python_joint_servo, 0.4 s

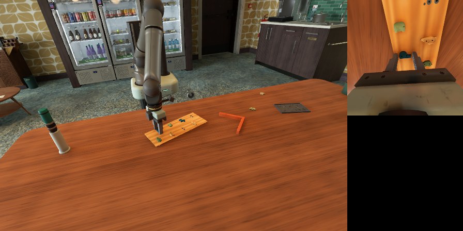R joints -19 41 -23 111 28 33 47, 519 3 20, 0 0 -100, 94 34 0, 40. Torso joints 473. Base. Camera 1217 -42 522, -84 15 -53, 23 97 -8
arm.servo_j([-0.330, 0.717, -0.408, 1.945, 0.497, 0.581, 0.812])
arm.gripper.move(0.040)
torso.move(0.473)
base.move(0.000, 0.000, 0.000)

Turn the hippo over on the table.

arm.servo_j([-0.332, 0.713, -0.410, 1.946, 0.495, 0.584, 0.813])
arm.gripper.move(0.047)
